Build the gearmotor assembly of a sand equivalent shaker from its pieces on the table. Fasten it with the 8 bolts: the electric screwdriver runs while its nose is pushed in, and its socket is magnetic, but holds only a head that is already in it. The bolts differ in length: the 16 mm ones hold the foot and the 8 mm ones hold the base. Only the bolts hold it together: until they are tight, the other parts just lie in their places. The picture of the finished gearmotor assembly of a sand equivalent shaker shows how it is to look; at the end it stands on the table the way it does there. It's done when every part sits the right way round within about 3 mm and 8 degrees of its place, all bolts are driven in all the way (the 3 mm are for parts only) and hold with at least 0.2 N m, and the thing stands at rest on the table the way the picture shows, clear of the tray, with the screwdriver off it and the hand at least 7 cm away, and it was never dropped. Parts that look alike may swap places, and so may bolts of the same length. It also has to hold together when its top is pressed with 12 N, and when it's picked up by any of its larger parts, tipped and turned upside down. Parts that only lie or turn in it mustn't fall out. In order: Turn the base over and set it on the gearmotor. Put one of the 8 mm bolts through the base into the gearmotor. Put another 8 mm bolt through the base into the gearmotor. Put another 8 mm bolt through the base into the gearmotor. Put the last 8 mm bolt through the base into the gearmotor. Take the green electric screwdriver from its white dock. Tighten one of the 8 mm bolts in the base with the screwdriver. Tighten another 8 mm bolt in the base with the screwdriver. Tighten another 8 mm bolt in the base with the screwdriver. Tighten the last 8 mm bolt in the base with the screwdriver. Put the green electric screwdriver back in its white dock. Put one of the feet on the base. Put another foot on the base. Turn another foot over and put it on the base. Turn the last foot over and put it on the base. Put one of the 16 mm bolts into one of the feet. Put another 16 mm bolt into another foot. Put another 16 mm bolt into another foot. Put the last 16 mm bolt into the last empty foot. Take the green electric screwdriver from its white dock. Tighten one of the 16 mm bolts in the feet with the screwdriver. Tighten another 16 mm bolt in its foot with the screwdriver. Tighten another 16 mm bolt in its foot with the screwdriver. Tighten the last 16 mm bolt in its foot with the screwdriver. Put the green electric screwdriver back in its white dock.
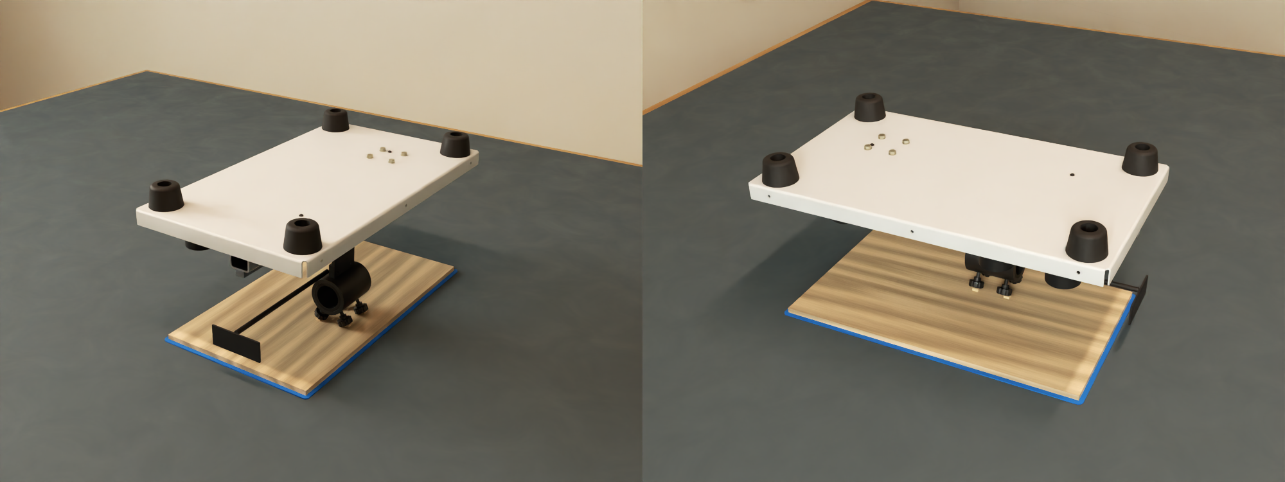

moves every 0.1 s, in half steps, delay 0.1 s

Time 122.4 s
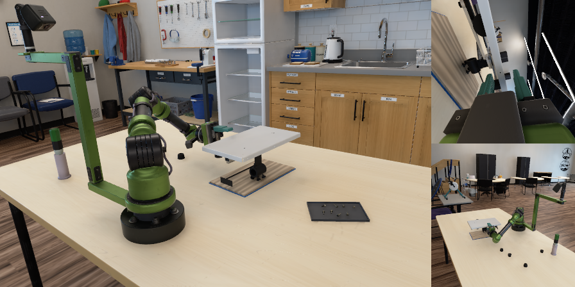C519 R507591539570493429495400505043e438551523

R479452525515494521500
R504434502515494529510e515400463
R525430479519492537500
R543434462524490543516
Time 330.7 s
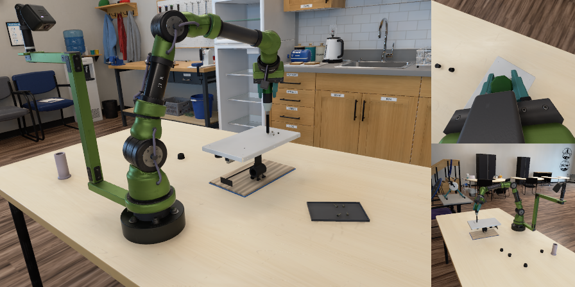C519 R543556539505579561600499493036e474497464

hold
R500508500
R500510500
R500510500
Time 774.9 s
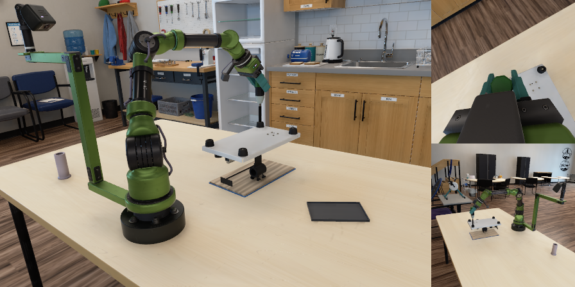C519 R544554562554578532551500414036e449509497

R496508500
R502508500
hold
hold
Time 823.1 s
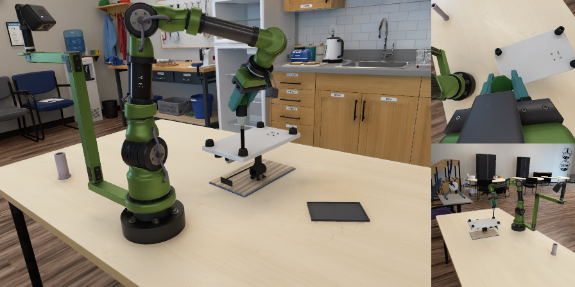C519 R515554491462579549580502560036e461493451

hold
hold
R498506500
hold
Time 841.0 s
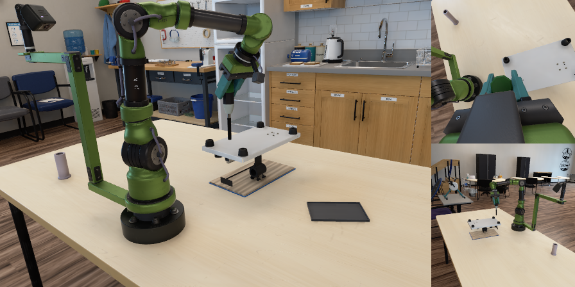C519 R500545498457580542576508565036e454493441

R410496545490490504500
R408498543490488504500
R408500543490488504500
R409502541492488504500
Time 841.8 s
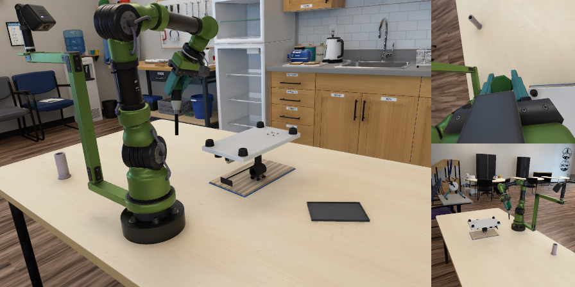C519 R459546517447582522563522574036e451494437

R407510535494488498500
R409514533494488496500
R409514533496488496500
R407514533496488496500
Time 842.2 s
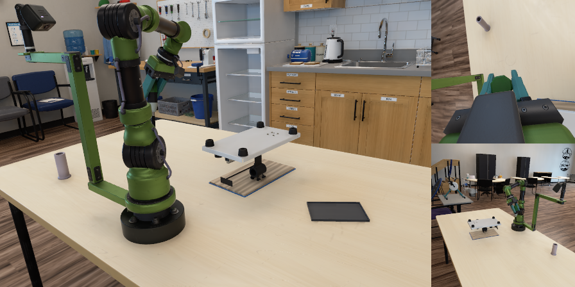C519 R438549525447584512557524579036e452493443

R405516532498486496500
R405516530500486494500
R405516528500484494500
R407516525500482496500
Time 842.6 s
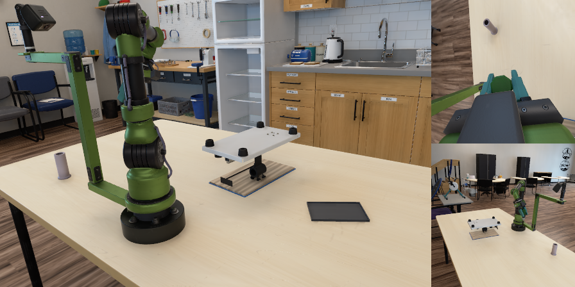C519 R417553531450587505549524584036e452493453

R405516524502480498500
R403514522504478498500
R403512520506476500500
R401510518508474504500
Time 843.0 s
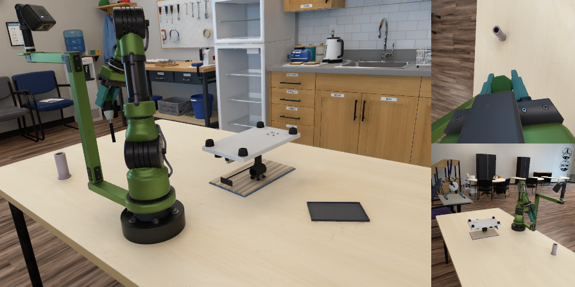C519 R395557535452588498535522591036e450495466

R401508516510472508500
R398506514510470510500
R398504514512468512500
R396504514515468513500
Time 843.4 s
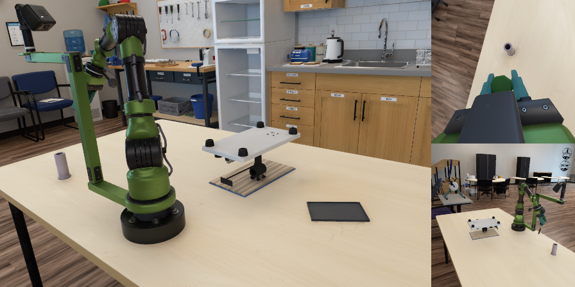C519 R373559538449585493514517598036e444499479

R396506514517468517500
R403510516517470517500e474538559
R420516515515478513500e482538557
R444522512510486512500
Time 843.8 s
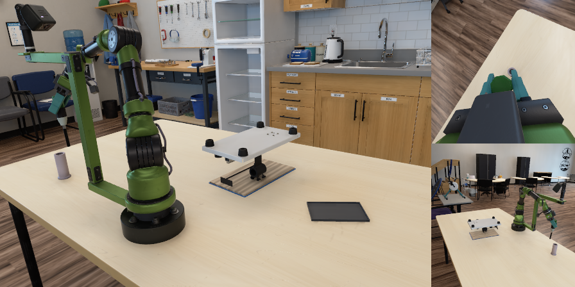C519 R351561540441580489490506599036e438507492

R470522509506492508500
R492520506
R500512504
hold
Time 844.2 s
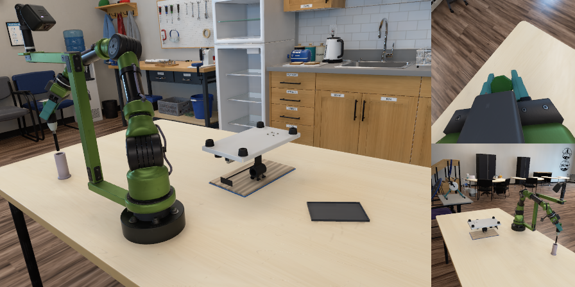C519 R345565541438578489485502599036e437510495

hold
hold
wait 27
R500500500
R500508500
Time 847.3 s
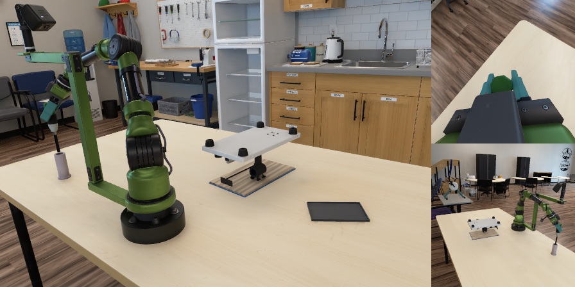C519 R345565541438578489485501599036e437510495

R500520500
R502534500
R502546500
R500552500
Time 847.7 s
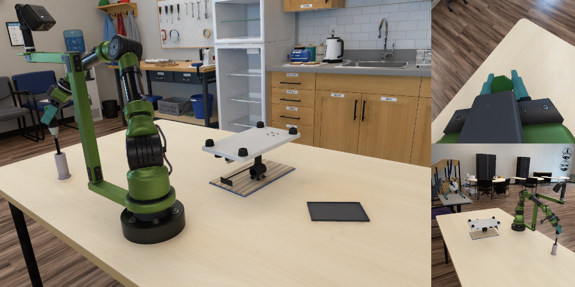C519 R345571541438578489485501599036e437511497

R500552498
R502548500
R502542502
R502534500
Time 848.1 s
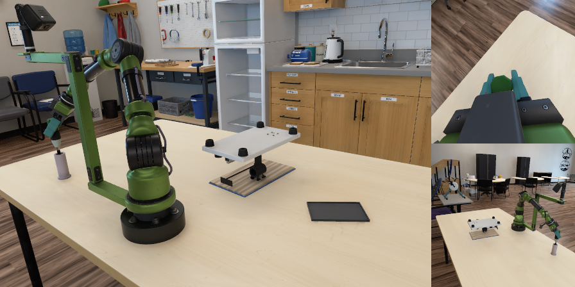C519 R345583541438578489485501599036e437514500

R500526500
R500518500
R500516500
R502512500
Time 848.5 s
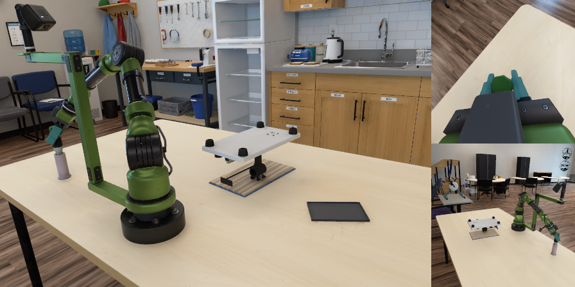C519 R345588541438578490485501599036e437515502

R502508500
hold
hold
hold
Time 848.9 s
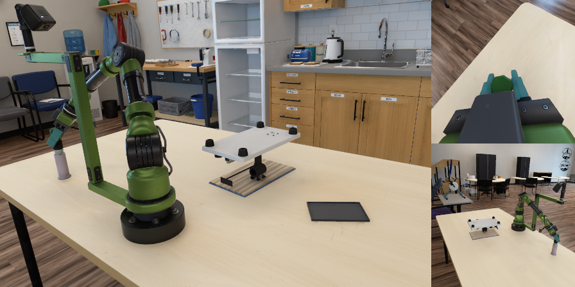C519 R345590541438578489485501599036e437516502

hold
hold
hold
hold
R500502500500500500520
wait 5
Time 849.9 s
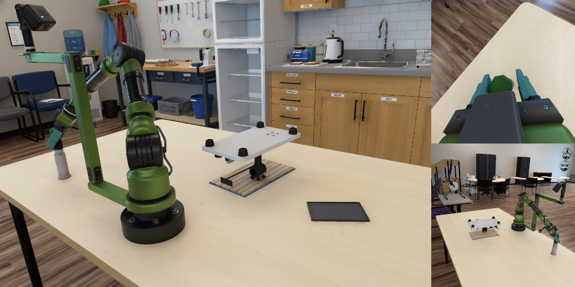C519 R345590541438578489485501599056e437516502

hold
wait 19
R502496500500500500504
R504488502
R508472502500500500523
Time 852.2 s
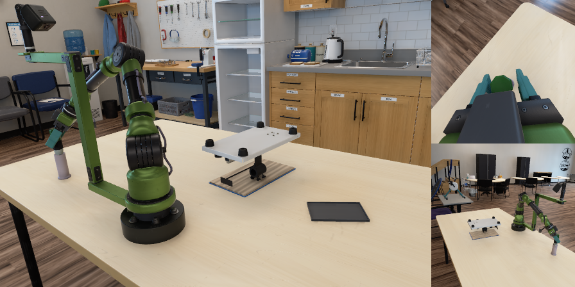C519 R345589541438578489485501599056e438515502

R516452501
R518436503500500500538
R512424504
R506426502
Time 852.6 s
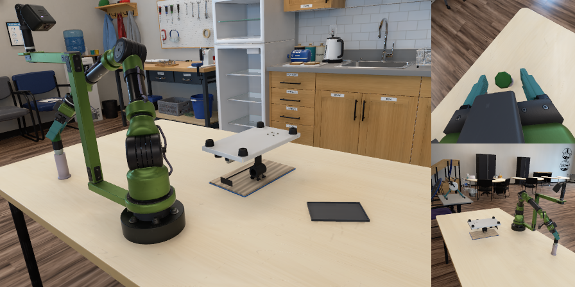C519 R349578542438578490485501599087e440511497

R502442500
R500466500
R500486500
hold
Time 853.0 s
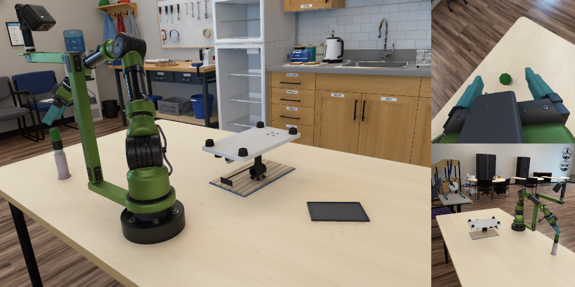C519 R349567542438578490485501599094e440509495

hold
hold
hold
hold
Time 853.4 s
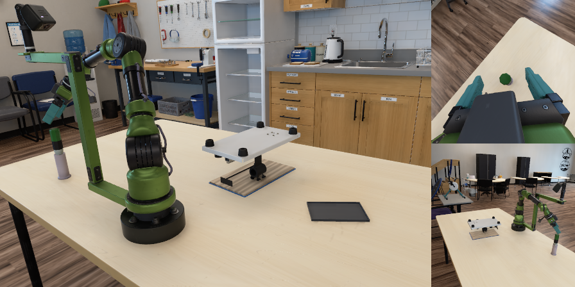C519 R349567542438578489485501599094e440509495

hold
hold
hold
hold
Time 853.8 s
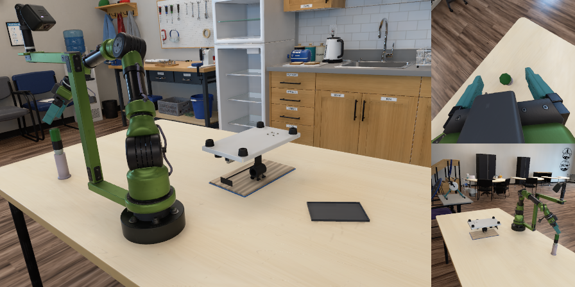C519 R349567542438578489485501599094e440509495

done
